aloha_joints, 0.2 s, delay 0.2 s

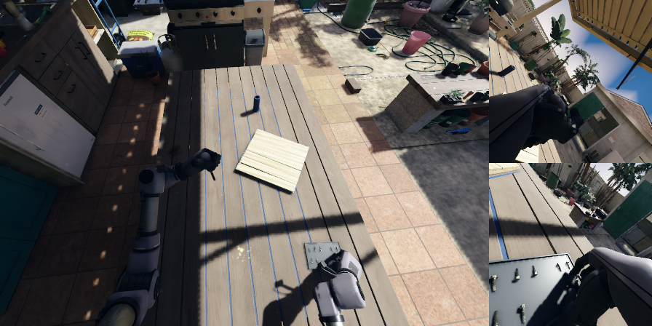R joints -39 6 116 -30 -58 67, 233 -370 758, 0 1 -100, 64 -77 0, 0, tips 16 38 106, 22 55 107, 5 44 70, -11 40 62, -27 38 56. L joints 17 11 96 103 -70 22, 516 73 1069, -35 -93 13, -94 34 -8, 0, tips 36 -61 104, 21 -36 71, 5 -35 70, -11 -31 64, -26 -32 58. Torso joints 561. Base. Head 0 60. Camera 227 0 1578, 50 0 -87, 0 -100 0
[0.292, 0.196, 1.671, 1.795, -1.225, 0.377, 0.00, 0.036, -0.061, 0.104, 0.021, -0.036, 0.071, 0.005, -0.035, 0.070, -0.011, -0.031, 0.064, -0.026, -0.032, 0.058, -0.673, 0.101, 2.021, -0.524, -1.008, 1.164, 0.00, 0.016, 0.038, 0.106, 0.022, 0.055, 0.107, 0.005, 0.044, 0.070, -0.011, 0.040, 0.062, -0.027, 0.038, 0.056, 0.561, 0.000, 0.000, 0.000, -0.002, 1.048]

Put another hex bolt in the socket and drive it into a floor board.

[0.293, 0.197, 1.674, 1.791, -1.226, 0.379, 0.00, 0.035, -0.064, 0.103, 0.021, -0.043, 0.056, 0.006, -0.043, 0.058, -0.011, -0.044, 0.055, -0.027, -0.041, 0.048, -0.673, 0.100, 2.022, -0.524, -1.007, 1.164, 0.05, 0.015, 0.031, 0.110, 0.022, 0.060, 0.110, 0.005, 0.044, 0.074, -0.011, 0.040, 0.066, -0.027, 0.038, 0.059, 0.561, 0.000, 0.000, 0.000, -0.002, 1.048]
